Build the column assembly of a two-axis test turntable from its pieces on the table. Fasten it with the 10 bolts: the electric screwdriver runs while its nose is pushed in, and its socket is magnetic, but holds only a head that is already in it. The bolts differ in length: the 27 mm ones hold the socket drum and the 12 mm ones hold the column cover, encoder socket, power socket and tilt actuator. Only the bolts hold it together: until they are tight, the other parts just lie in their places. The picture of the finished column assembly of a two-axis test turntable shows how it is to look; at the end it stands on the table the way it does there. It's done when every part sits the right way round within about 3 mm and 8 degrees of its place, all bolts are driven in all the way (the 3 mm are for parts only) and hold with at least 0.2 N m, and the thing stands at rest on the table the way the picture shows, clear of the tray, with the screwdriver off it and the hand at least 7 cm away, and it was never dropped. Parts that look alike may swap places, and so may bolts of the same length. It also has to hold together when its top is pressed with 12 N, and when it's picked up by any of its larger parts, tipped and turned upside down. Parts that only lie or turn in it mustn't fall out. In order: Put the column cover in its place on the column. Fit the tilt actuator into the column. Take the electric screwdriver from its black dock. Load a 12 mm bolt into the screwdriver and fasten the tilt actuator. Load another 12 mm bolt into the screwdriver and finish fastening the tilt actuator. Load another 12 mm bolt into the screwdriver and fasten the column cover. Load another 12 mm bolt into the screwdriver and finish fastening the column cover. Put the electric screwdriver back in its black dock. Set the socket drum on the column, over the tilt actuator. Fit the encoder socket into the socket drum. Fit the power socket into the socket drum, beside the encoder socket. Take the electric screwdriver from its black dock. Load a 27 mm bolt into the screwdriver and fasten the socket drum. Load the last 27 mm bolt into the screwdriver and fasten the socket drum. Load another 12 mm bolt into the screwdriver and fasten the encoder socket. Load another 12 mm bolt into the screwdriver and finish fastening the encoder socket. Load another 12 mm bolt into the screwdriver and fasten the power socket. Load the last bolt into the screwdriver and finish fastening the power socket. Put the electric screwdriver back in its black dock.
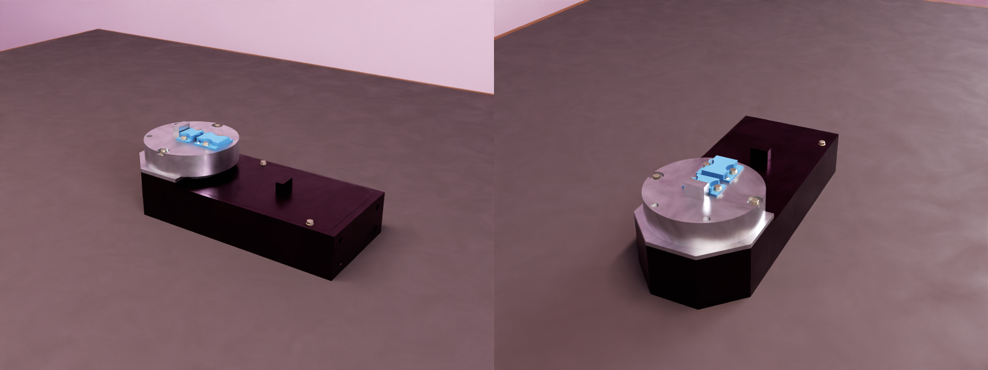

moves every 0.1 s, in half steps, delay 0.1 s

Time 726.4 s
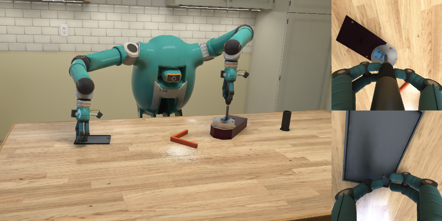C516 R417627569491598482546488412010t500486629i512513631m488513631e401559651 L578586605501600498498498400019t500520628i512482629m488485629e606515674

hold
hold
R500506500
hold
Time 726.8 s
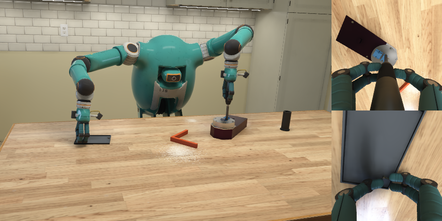C516 R417628569491598481546487412010t500486629i512512629m488513631e401560651 L578586605501600498498498400019t500520628i512482629m488485629e606515674

Rt500502500i500501502m500499500
Ri500501501
Rt500504499i500499500m500497499
Rt500505498i500497499m500496498
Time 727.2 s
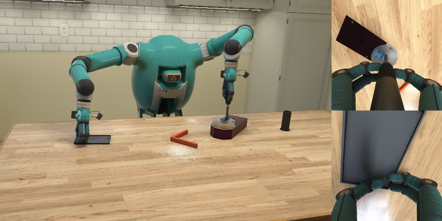C516 R417628569491598481546487412008t500487629i512512629m488512631e401560651 L578586605501600498498498400019t500520628i512482629m488485629e606515674

hold
R500500498500500500500t500503499m500497499
R500500498t500502499i500498500
Rt500502499m500498499
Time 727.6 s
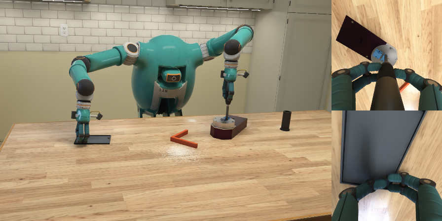C516 R417629569491598481546487412001t500491627i512510628m488509629e401560651 L578586605501600498498498400019t500520628i512482629m488485629e606515674

Ri500498500
Rt500501500m500499500
Rt500495503i500502502m500503502
R500502500t500495503
